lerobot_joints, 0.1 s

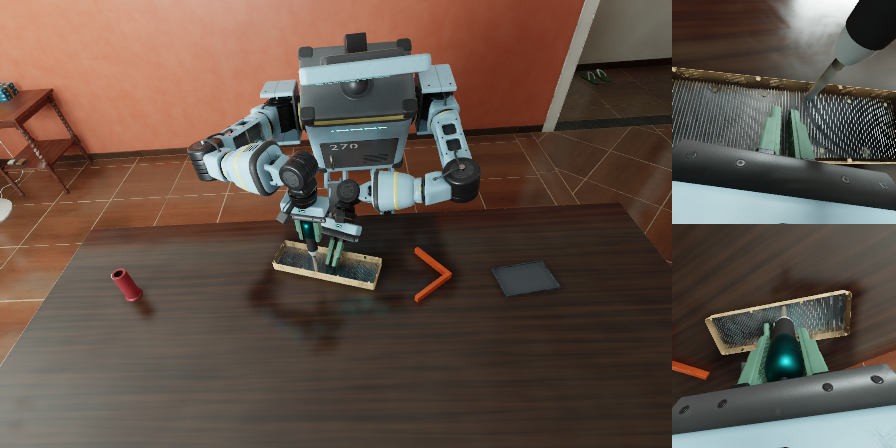R joints 130 33 -83 96 -84 100 80, 533 -147 168, 2 0 -100, -27 -96 0, 34. L joints 114 8 -99 108 -149 75 85, 509 -101 29, 65 -31 -70, -44 -90 0, 9. Torso joints 308. Base. Camera 1240 -22 887, -72 -5 -69, 0 100 -8
{"right_j1.pos": 130.1, "right_j2.pos": 32.7, "right_j3.pos": -83.0, "right_j4.pos": 96.4, "right_j5.pos": -84.1, "right_j6.pos": 99.9, "right_j7.pos": 80.2, "right_grip.pos": 31, "left_j1.pos": 113.5, "left_j2.pos": 7.8, "left_j3.pos": -99.5, "left_j4.pos": 107.9, "left_j5.pos": -149.0, "left_j6.pos": 74.9, "left_j7.pos": 85.2, "left_grip.pos": 9, "t1.pos": 307.6, "forward.pos": 0.0, "left.pos": 0.0, "turn_left.pos": 0.0}

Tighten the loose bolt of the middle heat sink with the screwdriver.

{"right_j1.pos": 129.8, "right_j2.pos": 32.8, "right_j3.pos": -83.1, "right_j4.pos": 96.2, "right_j5.pos": -84.3, "right_j6.pos": 99.5, "right_j7.pos": 79.9, "right_grip.pos": 18, "left_j1.pos": 113.2, "left_j2.pos": 7.7, "left_j3.pos": -99.7, "left_j4.pos": 107.3, "left_j5.pos": -148.5, "left_j6.pos": 74.5, "left_j7.pos": 84.9, "left_grip.pos": 9, "t1.pos": 307.3, "forward.pos": 0.0, "left.pos": 0.0, "turn_left.pos": 0.0}
